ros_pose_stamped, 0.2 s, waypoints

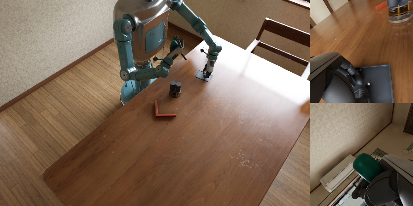R 411 -115 1165, -58 67 46, 81 40 43, 0, tips 12 51 119, 20 36 118, 6 40 75. L 542 101 759, -24 -16 -96, -68 73 5, 1, tips 18 -35 106, 18 -59 107, 7 -43 74. Base. Camera 1080 -1088 2031, -40 47 -79, 75 66 1
right_pose: {position: {x: 0.4107, y: -0.1154, z: 1.1651}, orientation: {x: -0.090, y: -0.513, z: -0.539, w: 0.662}}
right_gripper: {position: 0.0000}
right_thumb: {thumb_x: 0.0116, thumb_y: 0.0506, thumb_z: 0.1190}
right_index: {index_x: 0.0196, index_y: 0.0360, index_z: 0.1178}
right_middle: {middle_x: 0.0064, middle_y: 0.0400, middle_z: 0.0754}
left_pose: {position: {x: 0.5418, y: 0.1009, z: 0.7585}, orientation: {x: 0.364, y: -0.920, z: 0.032, w: 0.144}}
left_gripper: {position: 0.0010}
left_thumb: {thumb_x: 0.0179, thumb_y: -0.0348, thumb_z: 0.1061}
left_index: {index_x: 0.0184, index_y: -0.0585, index_z: 0.1070}
left_middle: {middle_x: 0.0067, middle_y: -0.0430, middle_z: 0.0737}
base: {forward: 0.0000, left: 0.0000, turn_left: 0.000}

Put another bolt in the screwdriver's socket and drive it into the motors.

right_pose: {position: {x: 0.4105, y: -0.1151, z: 1.1648}, orientation: {x: -0.093, y: -0.517, z: -0.536, w: 0.661}}
right_thumb: {thumb_x: 0.0304, thumb_y: 0.0725, thumb_z: 0.1059}
right_index: {index_x: 0.0220, index_y: 0.0246, index_z: 0.1102}
right_middle: {middle_x: 0.0066, middle_y: 0.0404, middle_z: 0.0705}
left_pose: {position: {x: 0.5406, y: 0.1023, z: 0.7533}, orientation: {x: 0.359, y: -0.922, z: 0.026, w: 0.144}}
left_gripper: {position: 0.0000}
left_thumb: {thumb_x: 0.0180, thumb_y: -0.0369, thumb_z: 0.1050}
left_index: {index_x: 0.0184, index_y: -0.0573, index_z: 0.1067}
left_middle: {middle_x: 0.0066, middle_y: -0.0430, middle_z: 0.0733}
base: {forward: 0.0003, left: -0.0004, turn_left: 0.000}
